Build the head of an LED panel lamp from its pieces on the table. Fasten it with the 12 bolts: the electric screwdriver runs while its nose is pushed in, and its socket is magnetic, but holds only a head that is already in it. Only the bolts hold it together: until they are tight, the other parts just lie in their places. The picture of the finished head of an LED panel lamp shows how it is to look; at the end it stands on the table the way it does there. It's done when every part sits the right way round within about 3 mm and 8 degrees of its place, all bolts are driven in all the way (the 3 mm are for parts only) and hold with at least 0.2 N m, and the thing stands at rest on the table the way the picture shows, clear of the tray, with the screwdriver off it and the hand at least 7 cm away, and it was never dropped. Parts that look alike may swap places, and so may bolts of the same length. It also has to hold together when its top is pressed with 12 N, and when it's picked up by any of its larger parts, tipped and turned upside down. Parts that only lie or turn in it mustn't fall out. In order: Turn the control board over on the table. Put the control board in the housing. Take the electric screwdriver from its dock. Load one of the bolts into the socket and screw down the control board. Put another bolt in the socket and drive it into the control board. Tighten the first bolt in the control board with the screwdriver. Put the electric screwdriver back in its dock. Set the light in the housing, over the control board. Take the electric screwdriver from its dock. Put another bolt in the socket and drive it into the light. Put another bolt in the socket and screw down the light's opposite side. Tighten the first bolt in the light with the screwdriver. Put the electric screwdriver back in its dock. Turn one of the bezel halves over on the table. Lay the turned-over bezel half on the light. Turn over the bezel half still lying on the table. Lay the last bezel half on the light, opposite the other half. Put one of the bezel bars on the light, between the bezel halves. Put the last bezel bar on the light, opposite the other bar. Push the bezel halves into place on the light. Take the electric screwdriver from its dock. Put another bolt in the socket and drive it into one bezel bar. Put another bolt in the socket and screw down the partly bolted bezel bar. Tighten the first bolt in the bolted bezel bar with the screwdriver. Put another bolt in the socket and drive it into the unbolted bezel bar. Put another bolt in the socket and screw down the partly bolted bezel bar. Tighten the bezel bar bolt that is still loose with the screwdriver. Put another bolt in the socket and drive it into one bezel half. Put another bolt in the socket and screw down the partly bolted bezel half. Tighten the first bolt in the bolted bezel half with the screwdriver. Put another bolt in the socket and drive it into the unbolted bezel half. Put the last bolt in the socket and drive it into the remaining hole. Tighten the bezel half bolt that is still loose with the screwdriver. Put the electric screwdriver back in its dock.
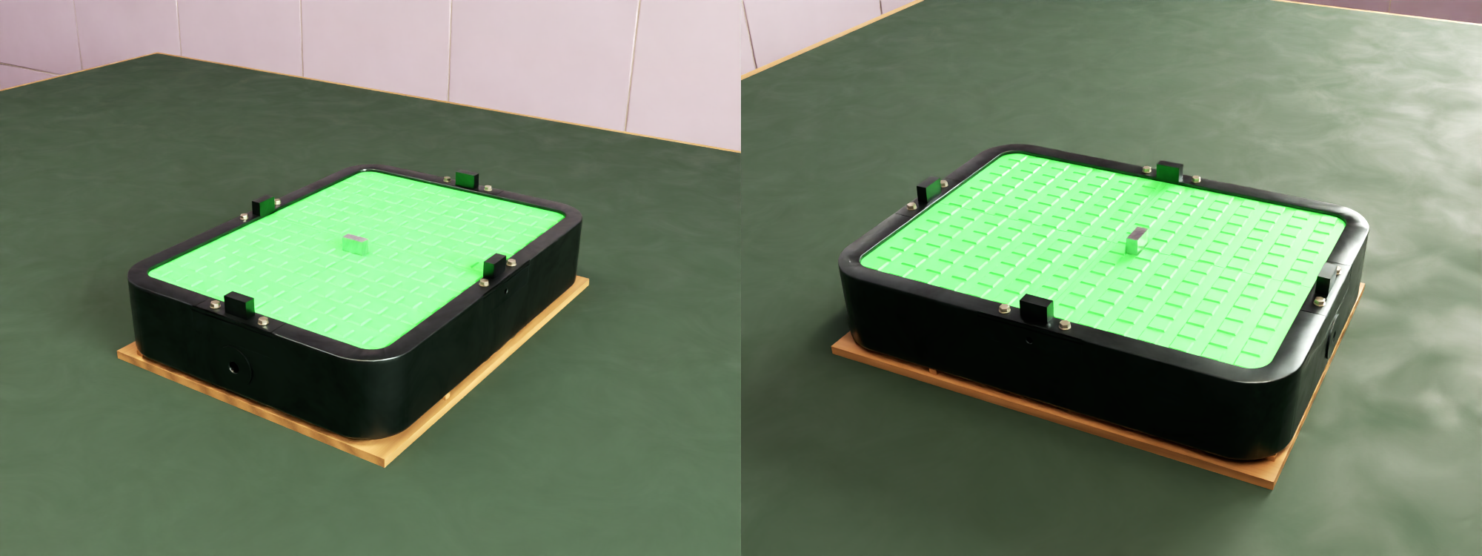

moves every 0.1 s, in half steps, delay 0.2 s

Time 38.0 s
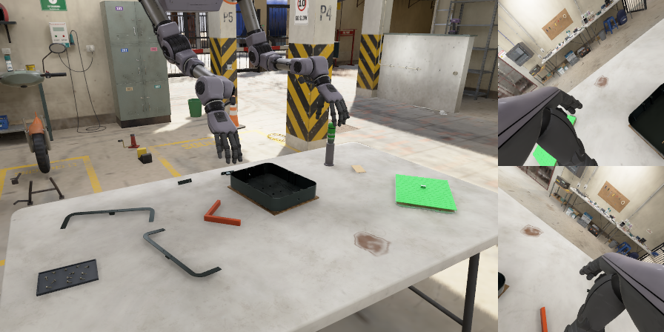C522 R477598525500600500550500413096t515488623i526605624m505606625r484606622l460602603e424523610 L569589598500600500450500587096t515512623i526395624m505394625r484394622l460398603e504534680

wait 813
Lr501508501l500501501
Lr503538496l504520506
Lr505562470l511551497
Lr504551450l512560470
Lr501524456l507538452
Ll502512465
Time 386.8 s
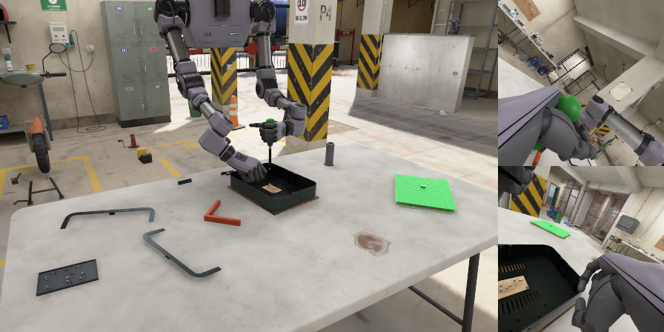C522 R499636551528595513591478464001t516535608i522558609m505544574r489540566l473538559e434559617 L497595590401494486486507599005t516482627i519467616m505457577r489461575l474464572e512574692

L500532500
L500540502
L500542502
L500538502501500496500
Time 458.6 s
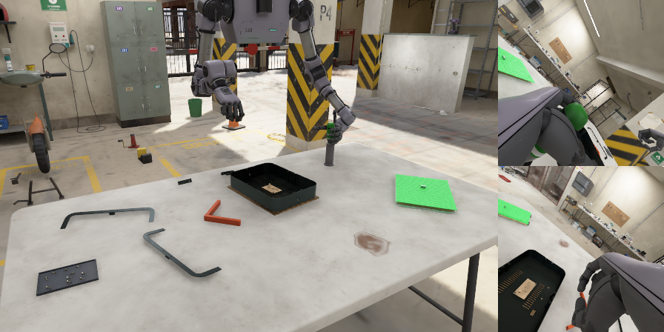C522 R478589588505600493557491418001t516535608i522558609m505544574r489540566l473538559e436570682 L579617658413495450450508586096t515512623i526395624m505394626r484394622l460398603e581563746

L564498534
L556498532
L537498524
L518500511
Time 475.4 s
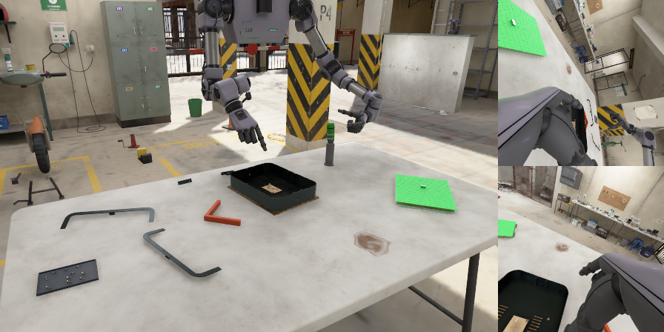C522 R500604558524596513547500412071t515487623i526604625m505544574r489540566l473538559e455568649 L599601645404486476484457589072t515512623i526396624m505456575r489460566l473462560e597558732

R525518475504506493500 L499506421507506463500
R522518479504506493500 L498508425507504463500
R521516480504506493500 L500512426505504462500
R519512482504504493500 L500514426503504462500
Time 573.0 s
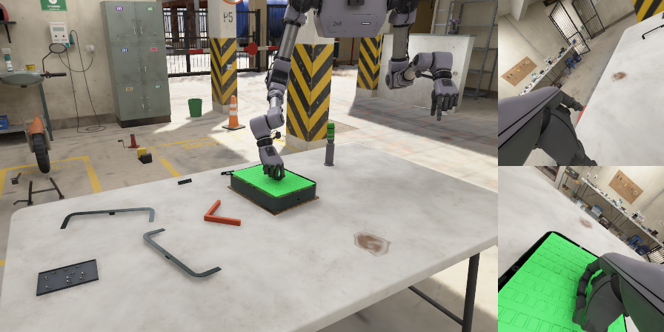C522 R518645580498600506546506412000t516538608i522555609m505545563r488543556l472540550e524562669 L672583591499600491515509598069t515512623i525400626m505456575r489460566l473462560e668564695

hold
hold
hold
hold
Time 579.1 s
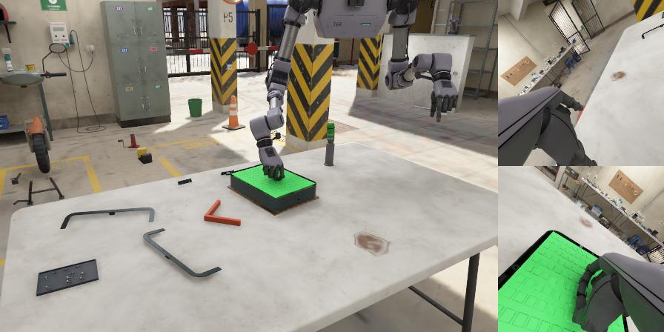C522 R517646580498600505546506412000t516538608i521552606m505545563r488543556l472540550e524563669 L672585592499600491515509598069t515512623i525400626m505456575r489460566l473462560e668565695

hold
R500504502
Rt503521487
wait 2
Rt503517489i499488493
Rt502514491i499491495
R500508502t501508496i500495498
Rt500501500i500499500
Rt500499500i500501500
hold
Rt500499501
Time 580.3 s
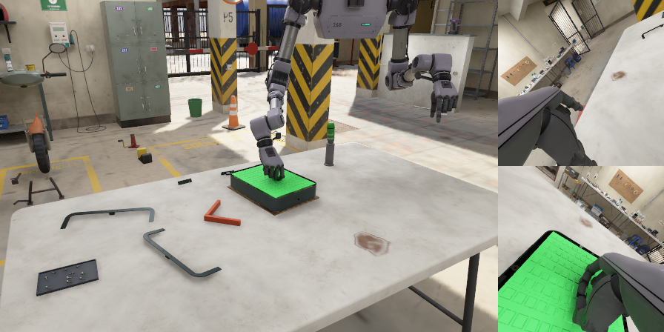C522 R518646580497600506546506412000t516537608i521552607m505545563r488543556l472540550e524563669 L672585592499600491515509598069t515512623i525400626m505456575r489460566l473462560e668565695

Ri500501500
Rt500496502i500503500
Rt499495502
Rt499494502
hold
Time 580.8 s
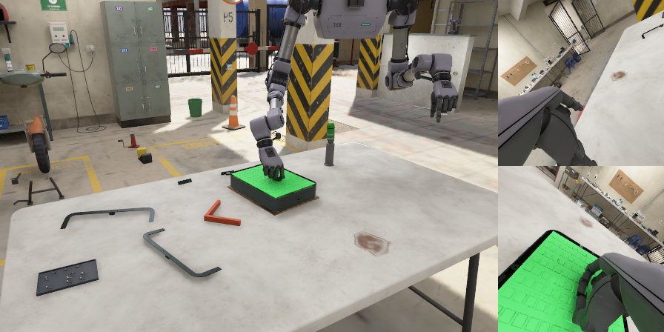C522 R517646580497600506546506412000t516536608i522555607m505545563r488543556l472540550e524563668 L672585592499600491515509598069t515512623i525400626m505456575r489460566l473462560e668565695

Rt499494502i500501500
hold
Rt500495503
hold
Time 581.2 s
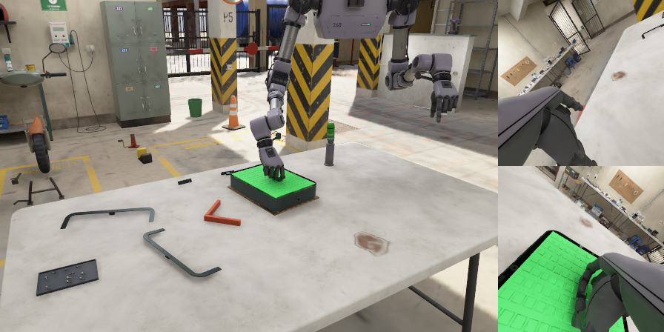C522 R518646580497600506546506412003t515532608i522556607m505545563r488543556l472540550e524563668 L672585591499600491515509598069t515512623i525400626m505456575r489460566l473462560e668565695

hold
hold
hold
hold
hold
hold
hold
Rt499498502
hold
hold
hold
Rt500498502
hold
Rt500499502
hold
hold
hold
hold
Rt499498502
hold
hold
hold
Rt499499502
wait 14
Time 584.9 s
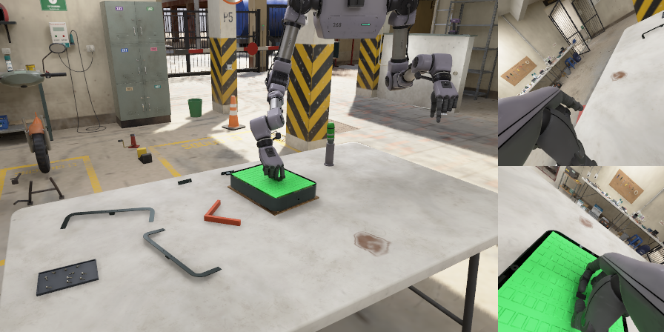C522 R517646580497600506546506412003t516532609i522556607m505545563r488543556l472540550e524563669 L672585592499600491515509598069t515512623i525400626m505456575r489460566l473462560e668565695

Rt500498502
hold
hold
hold
Rt499498502
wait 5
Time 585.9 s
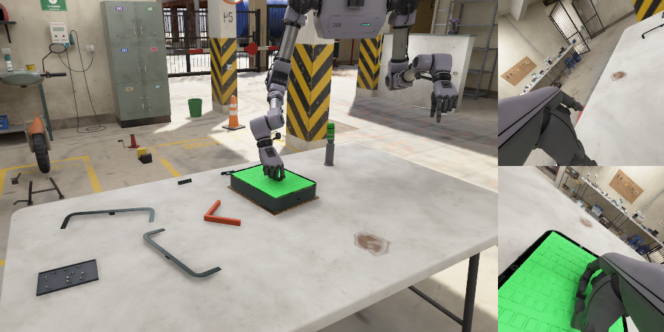C522 R517646580497600506546506412003t516532609i522556607m505545563r488543556l472540550e524563668 L672585592499600491515509598069t515512623i525400626m505456575r489460566l473462560e668565695

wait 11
Rt499497501i500503501m500499504r500498504l500499503
R499504504i500504502m500499506r500497506l500499504
R499502504t499496501i500505502m500500506r500497507l500499504
R499500504t499496501m500500506r500499505l500499505
R500486502m500500505r500500504
R500468500t500499500l500499503
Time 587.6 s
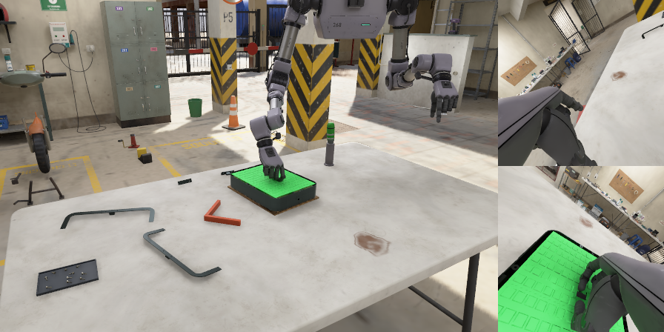C522 R517646580497600506546506412009t515529609i522562609m505544570r489540563l473539556e524563669 L672585592499600491515509598069t515512623i525400626m505456575r489460566l473462560e668565695

R498458500t501502499m500500502l500499502
R500458500r500500501
R502470499
R502488499
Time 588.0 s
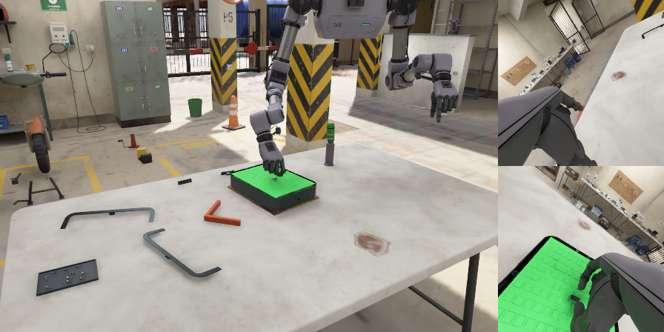C522 R517638580497600506546506412009t515529609i522562609m505544574r489540566l473537559e522563672 L672585592499600491515509598069t515512623i525400626m505456575r489460566l473462560e668565695

R500498500
hold
hold
hold
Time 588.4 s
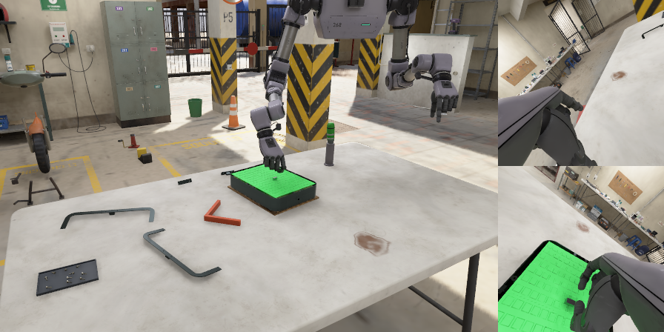C522 R517637580497600506546506412008t516530609i522562609m505544574r489540566l473537559e521563673 L672585592499600491515509598069t515512623i525400626m505456575r489460566l473462560e668565695

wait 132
Lm500500504r500500501
Lm500498520r500502513l500502505
Lm500477541r500490539l500499526
Li501495498m500445543r497453552l496475546
Lm500449526r495436538l489445538
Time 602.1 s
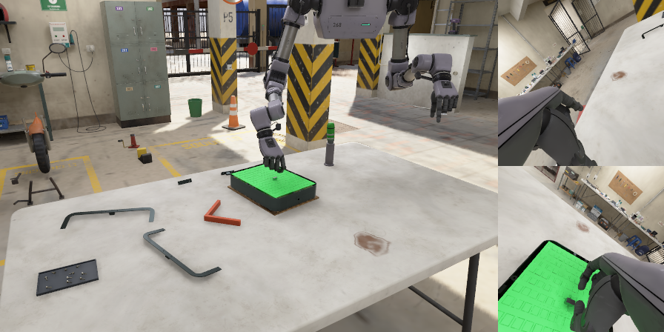C522 R517637580497600506546506412008t516530609i522562609m505544574r489540566l473537559e521563673 L672585592499600491515509598071t515512623i525400626m505452599r489461585l474465570e668565695

Lm500468507r496455515l488443515
Lm500485500r498481500l493466498
Lm500491500r499490498l497487496
Ll499494497
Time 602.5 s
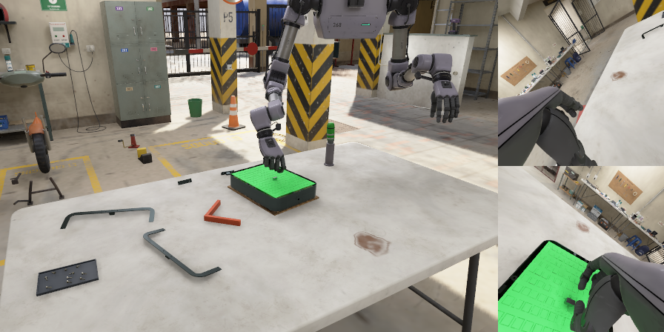C522 R517637580497600506546506412008t516530609i522562609m505544574r489540566l473537559e521563673 L672585592499600491515509598096t515512623i525399626m505399626r485401624l462405607e668565695

Ll499495497
hold
R500498500 L500500502
R502494500 L497502505499500504500
R503490503498502500500 L493504513500502510500
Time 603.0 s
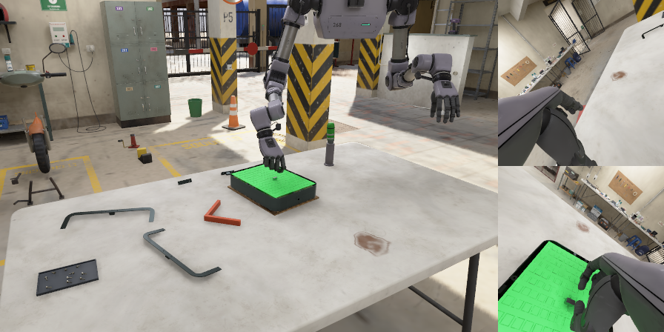C522 R517637580497600506546506412008t516530609i522562609m505544574r489540566l473537559e521563673 L672585592499600491515509598096t515512623i525399626m505394626r484394622l461401605e668565695

R509482504498504500500 L488510522500504516500
R513472507498504500500 L484514533498506524500
R515464508496506499500 L477516542499506531500
R516460510497506497500 L472518549499506537500
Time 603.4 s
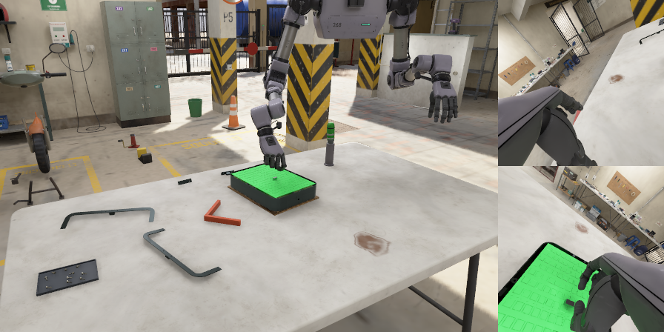C522 R519634580498600505545505411008t516530609i522562609m505544574r489540566l473537559e521563676 L670586595490599491516510598096t515512623i525399626m505394626r484394622l461401605e676562702

R516458510497506497500 L471522551499506539500
R515456508496506499500 L472524549501504539500
R515458506498506500500 L474526547501504539500
R516458504498506500500 L474526547501504539500
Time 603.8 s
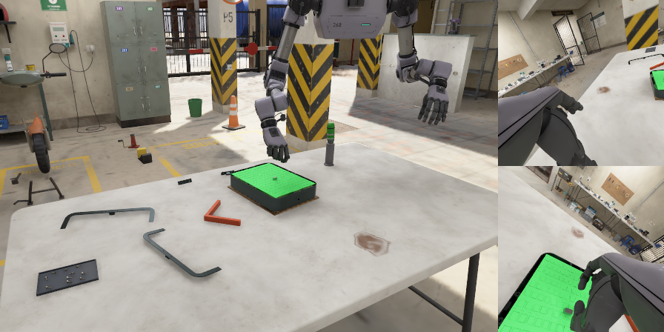C522 R522625582499600502541502409008t516530609i522562609m505544574r489540566l473537559e521563682 L663590605465593492517515597096t515512623i525399626m505394626r484394622l461401605e690553715

R515462506496508499500 L479526544503502538500
R515464508 L481526543504502536500
R513466505499506498500 L484524541504500534500
R514466503499506498500 L487522538505498532500
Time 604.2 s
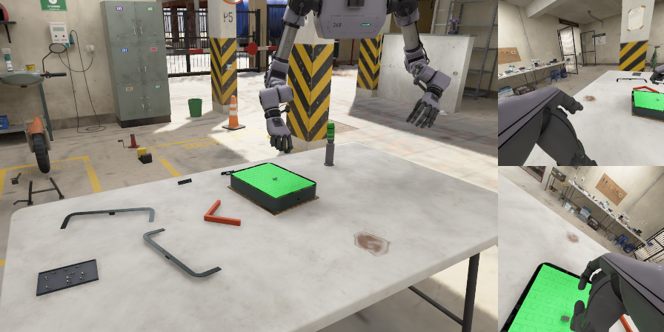C522 R525616584499600500536500407008t516530609i522562609m505544574r489540566l473537559e523563686 L657595615441580495515518597096t515512623i525399626m505394626r484394622l461401605e700544721

R513468505496506499500 L487524536503498530500
R511470505498504500500 L488522532504498528500
R509470504498504500500 L489522530504496526500
R510468502498504500500 L489522528506496528500
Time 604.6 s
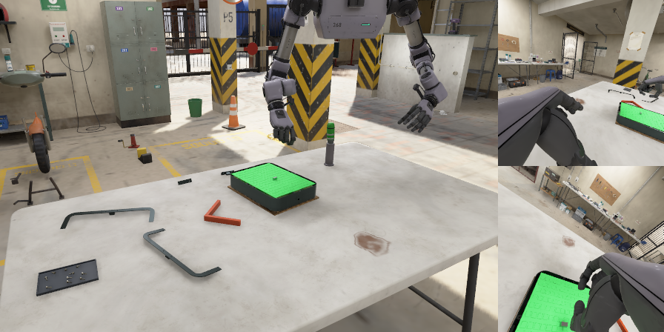C522 R528609585500600498532498405008t516530609i522562609m505544574r489540566l473537559e524563689 L653600623424565496510518598096t515512623i525399626m505394626r484394622l461401605e705540722

R511472507498504500500 L489524530505496530500
R513468505497506497500 L490526533505494532500
R513466507497506497500 L489528536505492532500
R513464507498506500500 L489530538504490534500
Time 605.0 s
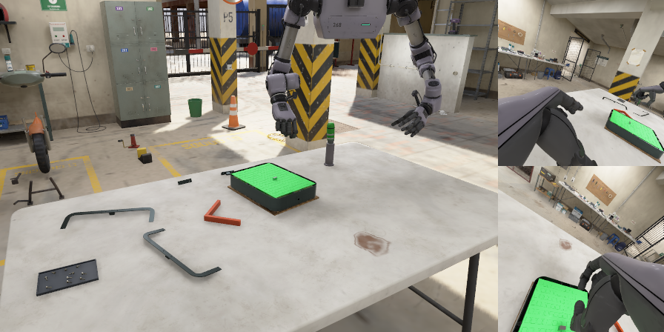C522 R530603585501600496529496404008t516530609i522562609m505544574r489540566l473537559e526564690 L650604630413548495503516599096t515512623i525399626m505394626r484394622l461401605e704541722

R513462507498506500500 L489530538504490536500
R513462505498506500500 L491532537504490536500
R513462505498504500500 L493534537504488536500
R513464505496504499500 L493532537504488534500
